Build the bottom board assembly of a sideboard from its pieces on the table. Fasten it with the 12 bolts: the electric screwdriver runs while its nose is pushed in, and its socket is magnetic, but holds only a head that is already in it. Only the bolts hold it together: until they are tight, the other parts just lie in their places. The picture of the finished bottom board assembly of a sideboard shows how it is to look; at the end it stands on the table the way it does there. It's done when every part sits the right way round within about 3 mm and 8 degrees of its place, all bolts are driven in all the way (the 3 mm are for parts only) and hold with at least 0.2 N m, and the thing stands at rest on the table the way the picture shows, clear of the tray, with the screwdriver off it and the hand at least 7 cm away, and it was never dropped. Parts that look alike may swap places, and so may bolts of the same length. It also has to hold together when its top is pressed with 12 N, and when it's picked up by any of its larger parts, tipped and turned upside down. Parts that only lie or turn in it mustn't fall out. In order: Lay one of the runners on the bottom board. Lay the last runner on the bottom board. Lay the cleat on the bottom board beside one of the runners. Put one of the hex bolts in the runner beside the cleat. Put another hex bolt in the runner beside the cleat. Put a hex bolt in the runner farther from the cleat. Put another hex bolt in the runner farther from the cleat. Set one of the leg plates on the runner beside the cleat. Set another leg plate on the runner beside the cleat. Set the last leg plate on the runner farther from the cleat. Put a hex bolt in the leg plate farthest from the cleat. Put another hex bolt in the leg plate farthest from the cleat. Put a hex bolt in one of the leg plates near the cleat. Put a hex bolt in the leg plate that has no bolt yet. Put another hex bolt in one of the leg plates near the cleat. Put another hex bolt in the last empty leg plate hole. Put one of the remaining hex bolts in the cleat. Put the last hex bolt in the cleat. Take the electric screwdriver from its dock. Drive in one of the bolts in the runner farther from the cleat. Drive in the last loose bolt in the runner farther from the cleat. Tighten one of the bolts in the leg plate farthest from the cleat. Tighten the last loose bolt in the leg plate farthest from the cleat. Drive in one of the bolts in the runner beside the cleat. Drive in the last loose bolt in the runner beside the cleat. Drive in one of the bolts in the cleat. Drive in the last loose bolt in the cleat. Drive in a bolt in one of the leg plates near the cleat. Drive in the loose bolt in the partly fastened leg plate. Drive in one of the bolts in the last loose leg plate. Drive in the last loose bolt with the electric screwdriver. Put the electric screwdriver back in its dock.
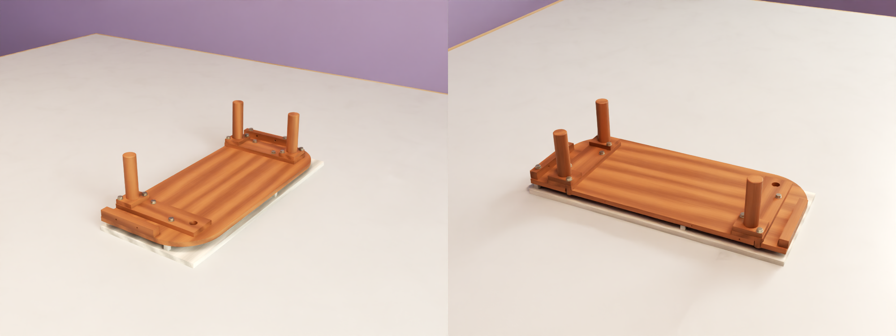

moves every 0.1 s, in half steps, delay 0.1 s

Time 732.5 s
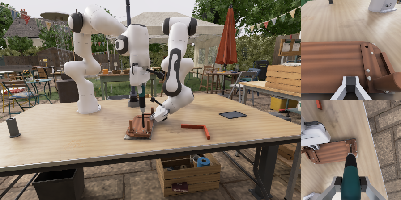C515 R490534431501600500472500404032e410441511 L500584477415552510513500599000e551447514

R498510501
R497510502
R497510502
R498506501
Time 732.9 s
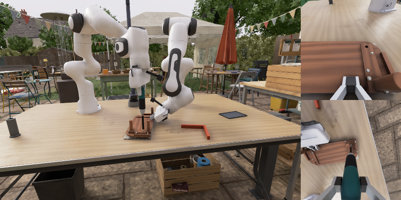C515 R490536431501600500471500404032e411441511 L500584477415552510513500599000e551447514

R499504498
R498502497
R498502497
R502500499
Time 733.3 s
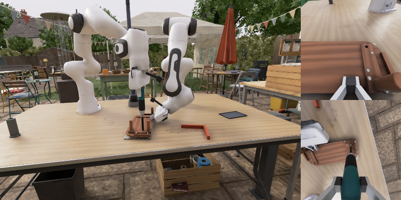C515 R489538431501600500471500404032e411442510 L500584477415552510513500599000e551447514

hold
R504500503
R502500503
R497500504
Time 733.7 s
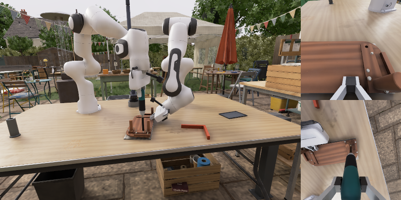C515 R490538431501600500471500404032e411442510 L500584477415552510513500599000e551447514

hold
R496500497
hold
hold
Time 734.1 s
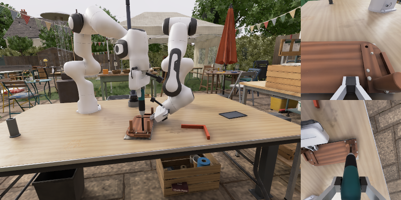C515 R489538431502600499471500404032e411442510 L500584477415552510513500599000e551447514

R502500499
hold
hold
R502498499
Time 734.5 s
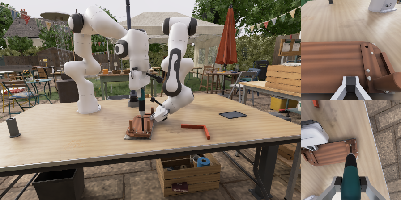C515 R490538431501600500471500404032e411442510 L500584477415552510513500599000e551447514

R503498498
R506498499
hold
hold
